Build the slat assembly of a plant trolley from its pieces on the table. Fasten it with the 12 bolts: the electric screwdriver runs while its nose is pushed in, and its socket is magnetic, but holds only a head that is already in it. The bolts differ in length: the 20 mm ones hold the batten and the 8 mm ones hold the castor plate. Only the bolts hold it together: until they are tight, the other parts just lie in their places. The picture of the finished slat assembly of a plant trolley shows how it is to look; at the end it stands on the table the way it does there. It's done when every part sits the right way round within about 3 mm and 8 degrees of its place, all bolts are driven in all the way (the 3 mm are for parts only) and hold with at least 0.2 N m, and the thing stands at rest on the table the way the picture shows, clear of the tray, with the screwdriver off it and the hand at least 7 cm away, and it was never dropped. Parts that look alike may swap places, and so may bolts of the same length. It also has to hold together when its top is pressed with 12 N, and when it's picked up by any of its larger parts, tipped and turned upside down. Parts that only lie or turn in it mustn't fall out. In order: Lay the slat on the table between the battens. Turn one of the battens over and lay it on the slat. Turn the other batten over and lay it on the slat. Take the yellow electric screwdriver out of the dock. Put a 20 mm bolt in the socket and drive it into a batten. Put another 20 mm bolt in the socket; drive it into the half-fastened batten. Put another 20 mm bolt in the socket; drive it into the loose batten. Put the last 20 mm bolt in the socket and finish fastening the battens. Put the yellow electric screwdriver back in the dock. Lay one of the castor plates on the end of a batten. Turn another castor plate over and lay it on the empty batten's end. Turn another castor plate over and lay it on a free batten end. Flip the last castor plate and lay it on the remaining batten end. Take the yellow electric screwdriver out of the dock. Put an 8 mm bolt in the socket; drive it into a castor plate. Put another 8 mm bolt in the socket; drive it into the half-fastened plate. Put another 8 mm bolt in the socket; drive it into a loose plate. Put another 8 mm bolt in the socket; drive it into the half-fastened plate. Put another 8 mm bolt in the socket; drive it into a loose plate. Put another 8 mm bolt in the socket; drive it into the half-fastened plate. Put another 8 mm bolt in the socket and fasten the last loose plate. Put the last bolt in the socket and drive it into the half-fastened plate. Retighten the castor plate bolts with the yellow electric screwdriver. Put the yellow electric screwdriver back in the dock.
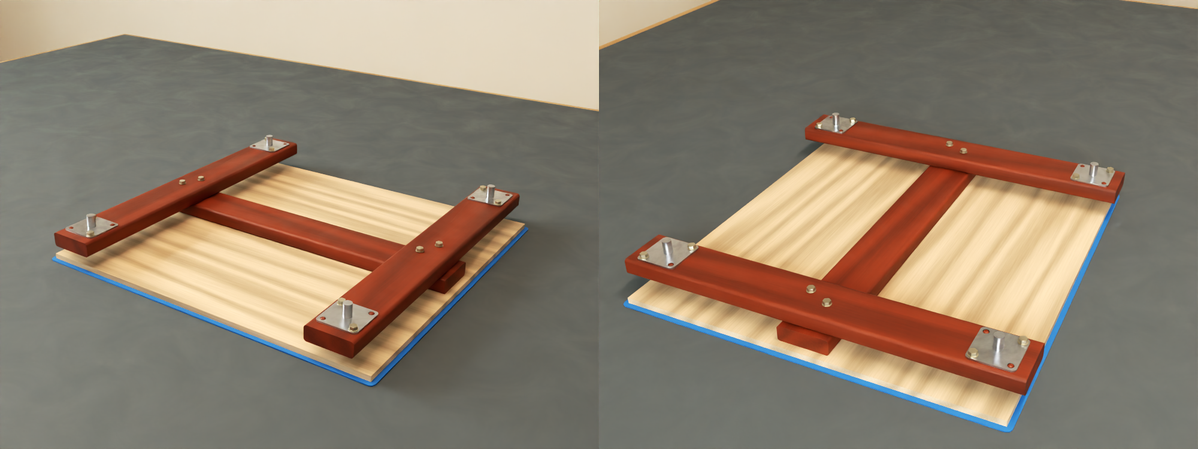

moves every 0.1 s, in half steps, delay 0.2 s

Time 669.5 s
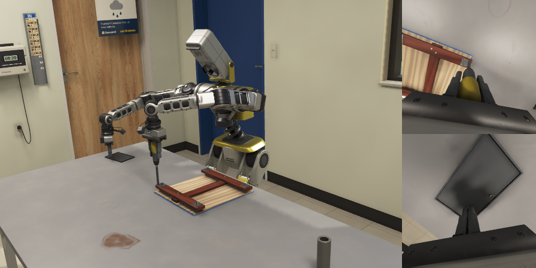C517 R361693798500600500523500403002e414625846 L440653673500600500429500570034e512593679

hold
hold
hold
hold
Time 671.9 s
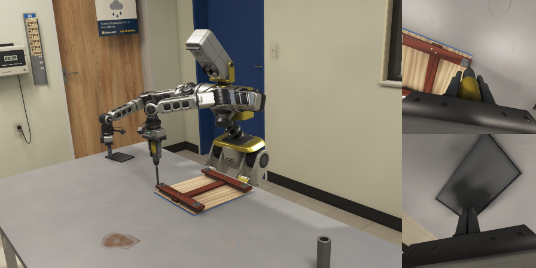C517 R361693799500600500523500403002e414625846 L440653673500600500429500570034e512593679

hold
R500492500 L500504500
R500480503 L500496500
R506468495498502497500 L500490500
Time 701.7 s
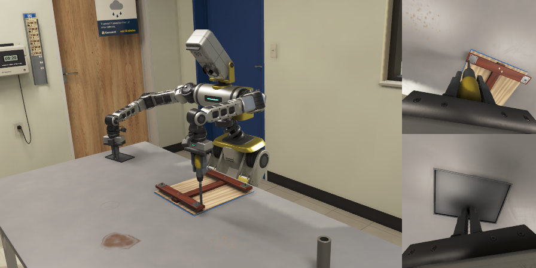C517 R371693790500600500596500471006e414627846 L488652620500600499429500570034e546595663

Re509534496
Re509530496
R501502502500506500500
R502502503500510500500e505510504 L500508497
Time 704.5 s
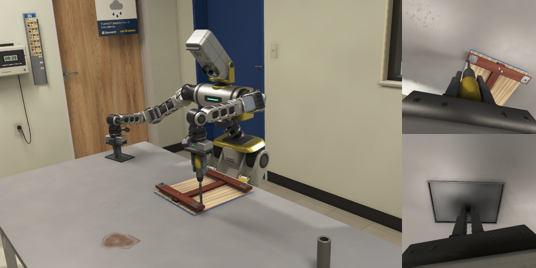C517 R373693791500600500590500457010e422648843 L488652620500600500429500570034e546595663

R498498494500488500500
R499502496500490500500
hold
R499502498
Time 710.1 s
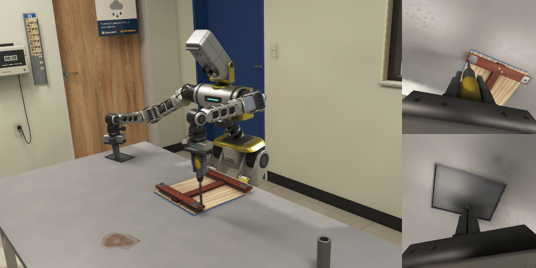C517 R372690787501600499598499480002e420647841 L488652620500600500429500570034e546595663

R556488442475418489500 L497464510
R557490436470414490500 L491456521
R559490438467414492500 L483456542
R557490439464416494500 L473466564
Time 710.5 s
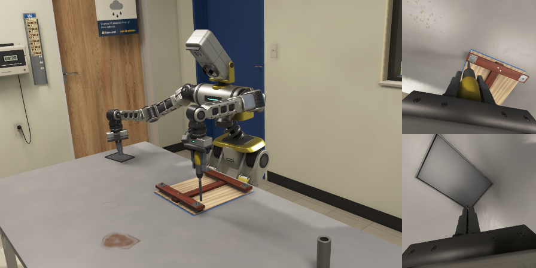C517 R381684778510599489596493526002e418645840 L488647620500600499429501570034e547593663

R557490439460418499500 L467476581
R559488438457418502500 L464478586e501474509
R559486438455418506500 L464478586
R559486438451422508500 L464480586
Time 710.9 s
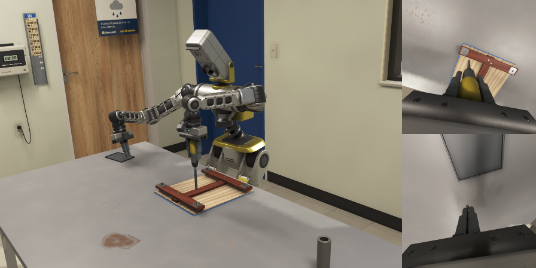C517 R393682765525594475563504578002e419648836 L483640633500600499429501570034e548588664

R559486438448424510500 L464480586
R560486439445426513500 L461478585
R559486438443430517500 L459478587
R557488439440432519500e519536471 L462482587
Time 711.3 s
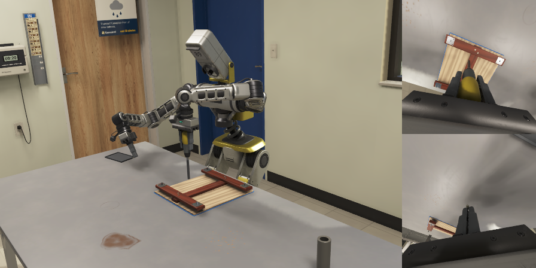C517 R406679751539584463510537592002e420652832 L475636651500600499429501570034e546584666

R557488439436434521500 L464482586e468474521
R559488438436438524500 L462478587
R557484439433442527500 L463476589
R557484439431446528500 L464478590
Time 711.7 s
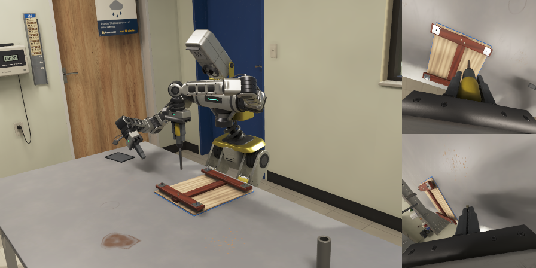C517 R418677738550571451461570561002e423659826 L467632669500600499429500570034e539579670

R556482442428450530500 L466478589
R558482443426452531500 L465480587
R558482443426456534500e536536461 L465484585
R558482440424462535500 L466488579
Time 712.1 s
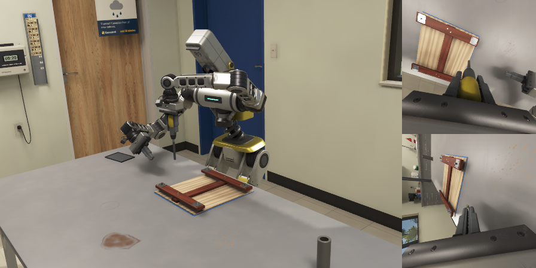C517 R429674726559557442435575509002e428665819 L460628686500600499429501570034e530574676

R558480440423466536500 L476498559
R554482441424470538500 L488512531
R545486450433476534500 L497516510
R533490464450484524500 L500510500
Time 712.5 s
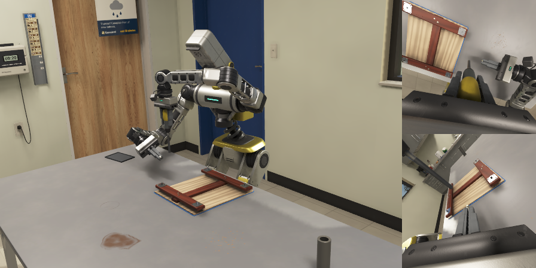C517 R443669712566536434425539446002e436672810 L452626705500600499429501570034e521572683

R519494479471492514500
R509496491488498507500
R502500499
R498500501
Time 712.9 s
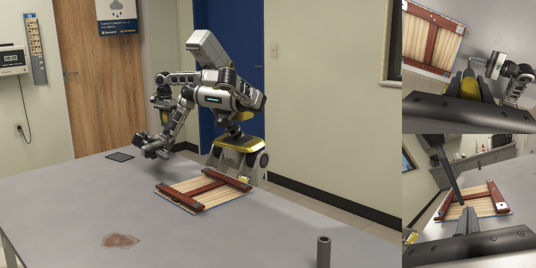C517 R450667704569523432430502429002e441675804 L452628706500600499429500570034e520573683

hold
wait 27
L499498498
L494498495
L489498488
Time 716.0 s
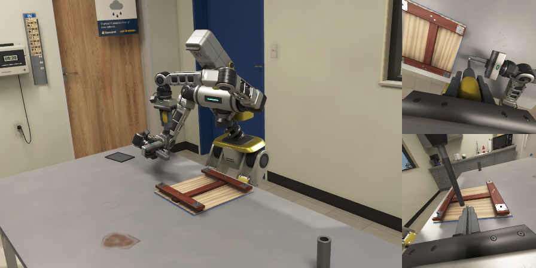C517 R451667704569523432430500429002e441675804 L452628706500600499429500570034e520573683

L492502489
L496504495
L499504498
L500504500
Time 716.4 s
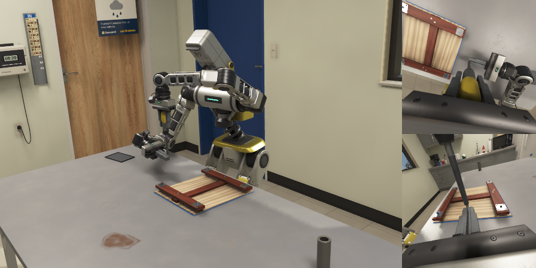C517 R451667704569523432430500429002e441675804 L450628704500600499429501570034e519574683

L500506500e501496502
L502506499
L500506500
L500506500
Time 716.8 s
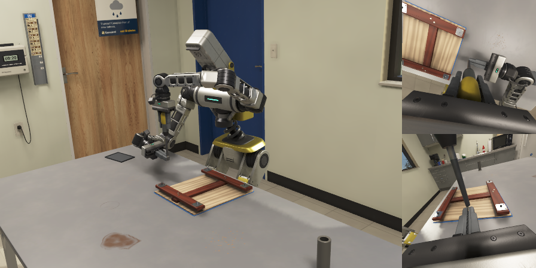C517 R451667704569524432430501429002e441675804 L450629704500600499429500570034e519574683

L500508500
R500494500
L502508499
hold
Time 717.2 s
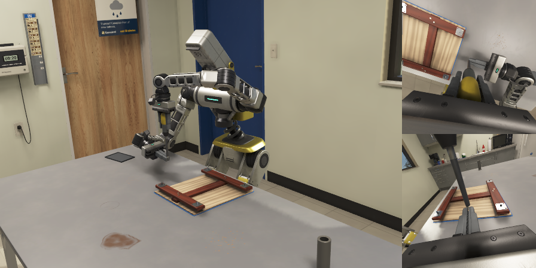C517 R451667704569524432430501429002e441675804 L450630704500600499429500570034e519574683

hold
hold
L500506500498500501500
hold
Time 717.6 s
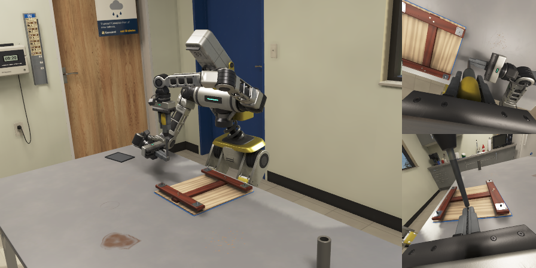C517 R451667704569524432429501429002e441675804 L450630704500600500429500570034e519574683

L500504500
hold
hold
hold
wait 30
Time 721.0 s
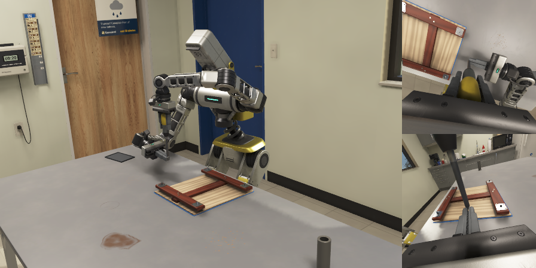C517 R450667704569524432429500429002e441675804 L450630704500600500429500570034e520574683

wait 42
L500502500
R500498500499500498514 L500500500
R500498500499500498509 L500498500
L498496501
hold
R500502503 L500494500
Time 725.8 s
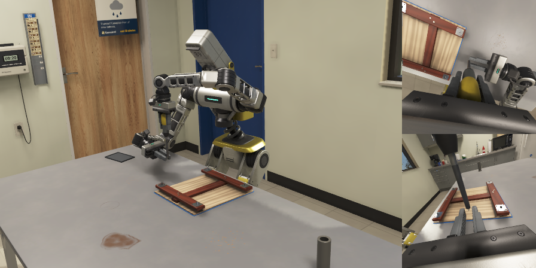C517 R451666704569523431429500429011e441675804 L450630704500600499429500570034e520574683

R493500507
R485496516
R474490529504500505505
R467484544507498510507e476488525
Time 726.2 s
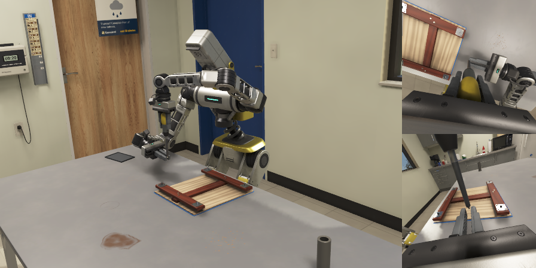C517 R450666704569523431429501429011e441675805 L450630704500600499429500570034e520573683

R464476559515498517500
R462472570521500522505 L500498497
R460468574525500524500 L503500488
R460466574526500526506 L508502474
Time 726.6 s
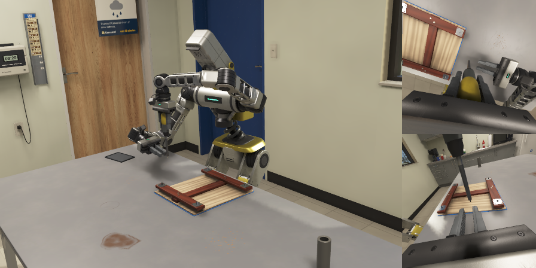C517 R444663713568531433430500429018e436672810 L450630704499600499429500570034e520574683

R460464574526500526500 L521506450
R462464577526500526505e459450532 L530510429
R462466577526498526500 L534512414
R460468574526498526505e460440537 L535514405
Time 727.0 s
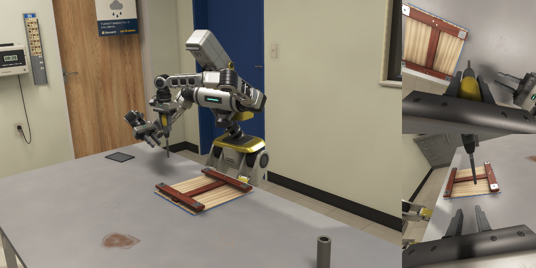C517 R435656729559555441429500429029e425662820 L452630698500600499429500570034e523575680

R460470571522498524500e462432543 L535514403
R465474565521500522500e468428548 L535514405
R475482548516500515500e478440538 L535512408
R484488529511500509500 L533512409
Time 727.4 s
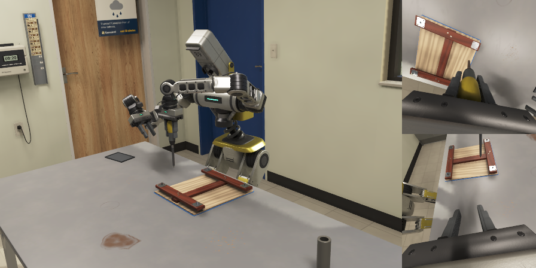C517 R427650743549573452430500429039e417649828 L459633681499600499429500570034e532578673

R492494513 L536514410
R498498504501500502504 L537514409
L536512407
R500500500 L535512405
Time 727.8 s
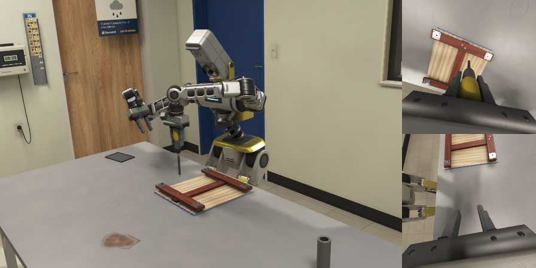C517 R423646752541582460430500429039e414641833 L467637659499600499429500570034e539583668

L533512406
L533512409
L532512415
L529514424
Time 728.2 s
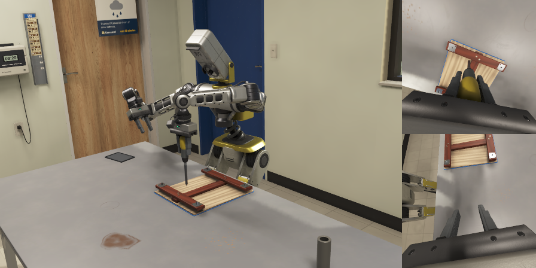C517 R423646752540582460430500429043e414641833 L474640639499600499429500570034e542587666

R500500500500500500503 L518520450
L508524477
R501500502500500500494 L501516494
hold
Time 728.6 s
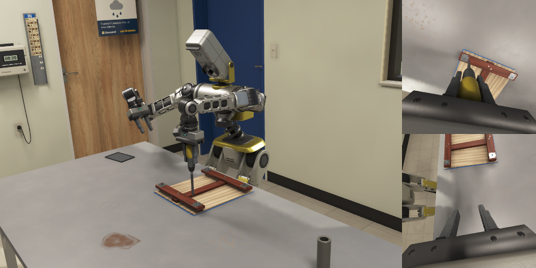C517 R423646752540582460430500429044e414641833 L480643624499600499429500570034e540592665

hold
hold
L500496500501500502500
hold
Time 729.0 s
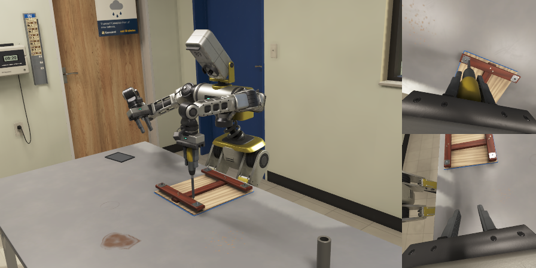C517 R423646752540582460430500429040e414641833 L481646622499600499429500570034e540593665

hold
hold
hold
hold
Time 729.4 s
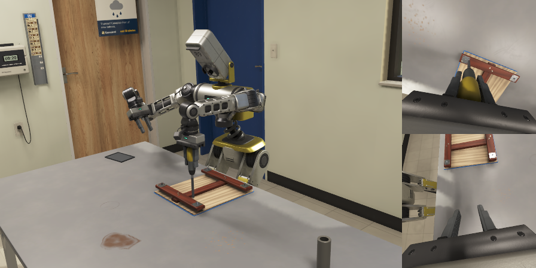C517 R423646752540582460430500429040e414641833 L481646622499600499429499570034e540593665

hold
hold
hold
hold
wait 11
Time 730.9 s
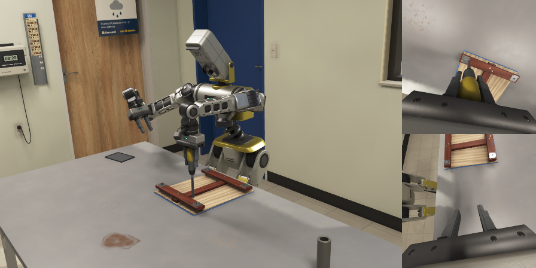C517 R423646752540582460430500429040e414641833 L481646622499600499429499570034e540593665

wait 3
L500500500
L498506497
L494512492
L493514493
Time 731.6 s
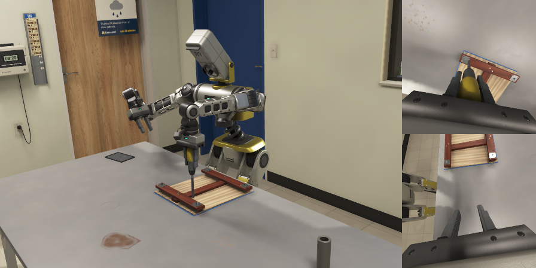C517 R423646752540582460430500429040e414641833 L481646622499600499429499570034e540593665

L496514498
L499510498
L500506497
L500506500
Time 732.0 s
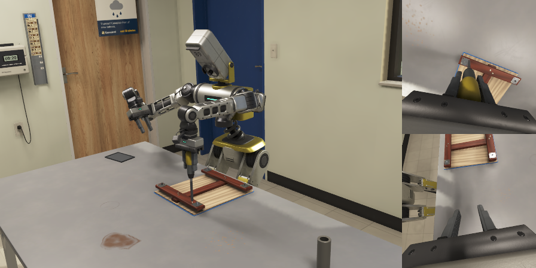C517 R423646752540582460430500429040e414641833 L479649621499600499429500570034e538595665

L500506503
L500508500
L502510499
L500508500
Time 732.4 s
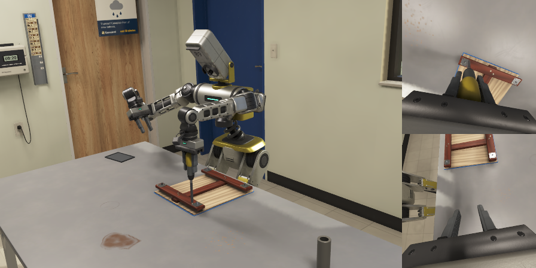C517 R423646752540582460430500429040e414641833 L479651621499600499429500570034e538596664

L500508500
L499510498
hold
hold
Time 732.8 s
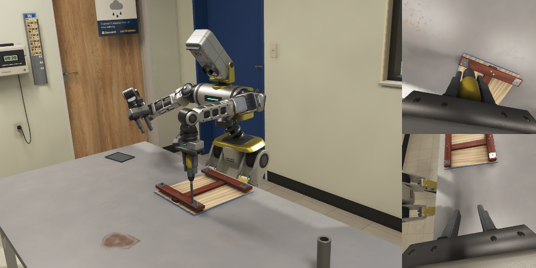C517 R423646753540582460430500429040e414641833 L479652621499600499429500570034e538596664

R499500498 L502506499
hold
L502506499
L500506500
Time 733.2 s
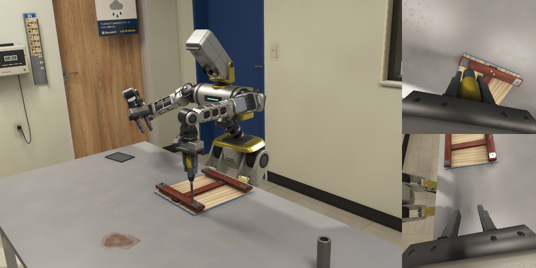C517 R423646752540582460430500429040e414641833 L480652621499600499429500570034e538596664

hold
hold
hold
L502506499
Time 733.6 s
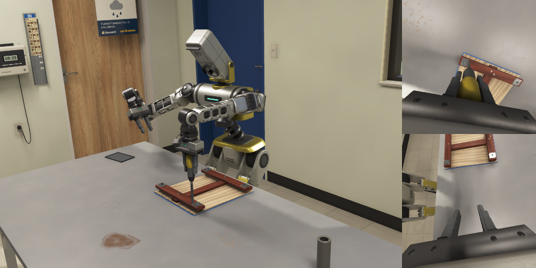C517 R423646752540582460430500429040e414641833 L480652621499600499429500570034e538596664

hold
hold
hold
hold
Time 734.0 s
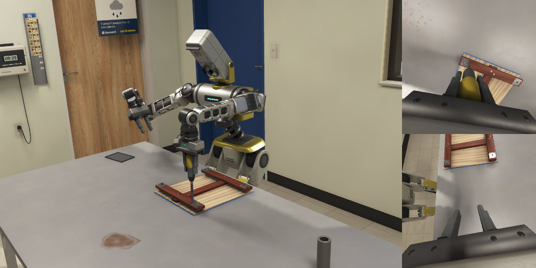C517 R423646752540582460430500429040e414641833 L480652621498600499429499570034e539596664

hold
hold
hold
hold
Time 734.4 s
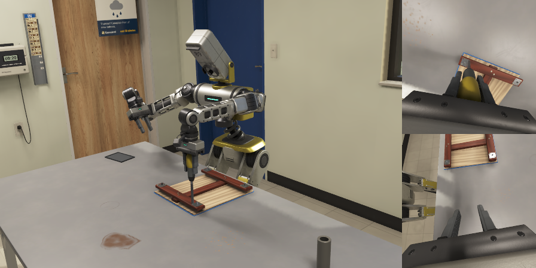C517 R423646752540582460430500429040e414641833 L480652621498600499429499570034e539596664

L499508498
hold
hold
hold
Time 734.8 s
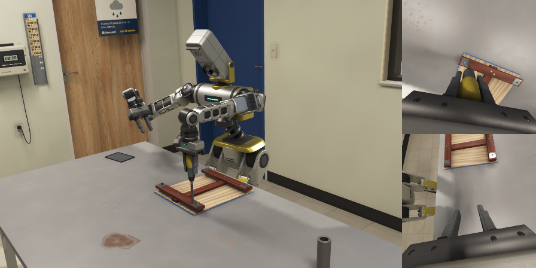C517 R423646752540582460430500429040e414641833 L480652621499600500429499570034e539596664

hold
hold
L502508499
hold
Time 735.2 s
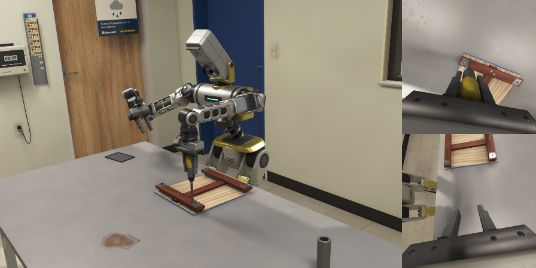C517 R423646752540582460430500429040e414641833 L480652621499600500429499570034e538596664

L500508497
hold
hold
hold
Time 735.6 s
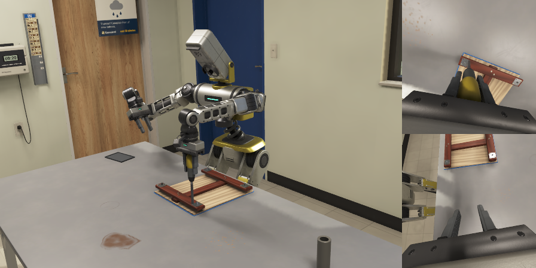C517 R423646752540582460430500429040e414641833 L480652621498600500429499570034e538597664

L502508499
hold
hold
hold
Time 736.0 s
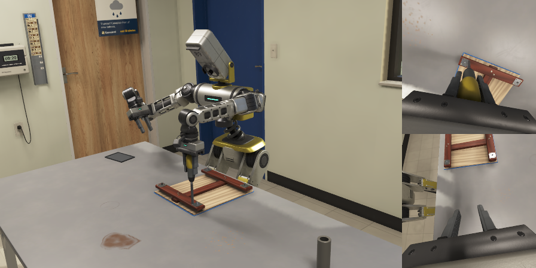C517 R423646752540582460430500429040e414641833 L480652621498600500429499570034e538597664

hold
hold
hold
hold
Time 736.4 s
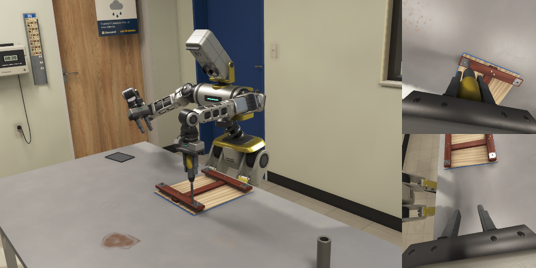C517 R423646752540582460430500429040e414641833 L480652621498600500429499570034e539597664

hold
L499508498
hold
hold
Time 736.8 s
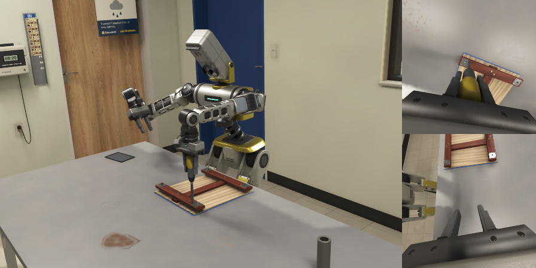C517 R423646752540582460430500429040e414641833 L480652621498600500429499570034e539597664

L502510499
hold
hold
hold
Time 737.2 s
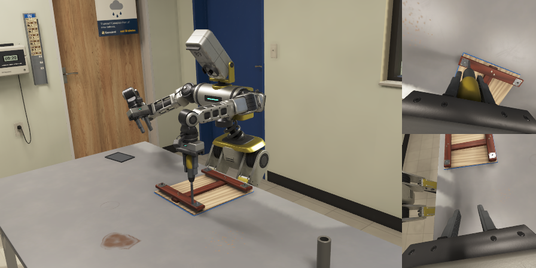C517 R423646752540582460430500429040e414641833 L480653621498600500429499570034e538597664

L500510497
hold
L499510498
hold
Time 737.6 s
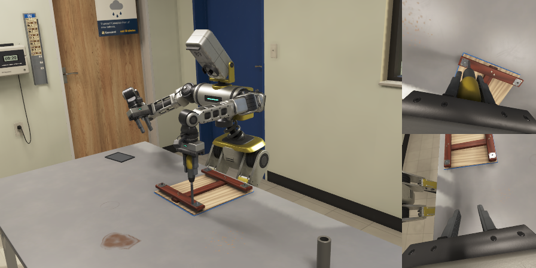C517 R423646752540582460430500429040e414641833 L480653621498600500429499570034e539597664

hold
L502510499
hold
hold
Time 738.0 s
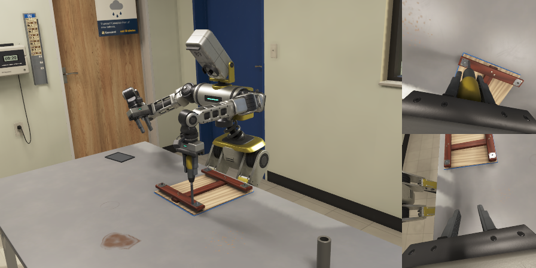C517 R423646752540582460430500429040e414641833 L480653621499600500429499570034e538597664

hold
hold
hold
hold
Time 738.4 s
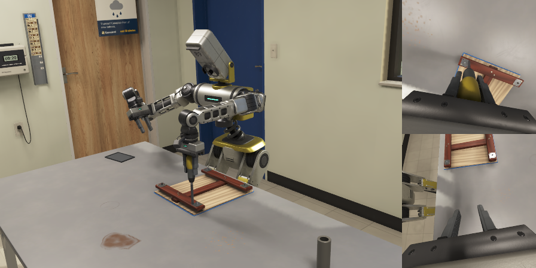C517 R423646752540582460430500429040e414641833 L480653621498600500429499570034e539597664

hold
hold
hold
L502512499
